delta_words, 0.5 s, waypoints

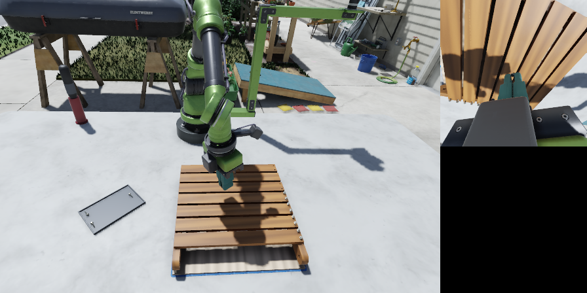R 35 441 439, 14 99 10, -56 0 83, 6. Camera 551, 3 60 80, 100 -5 0

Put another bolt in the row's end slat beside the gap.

R right 97 up 1 away 26 tipnear 14 ccw 27 tipleft 12 close 6
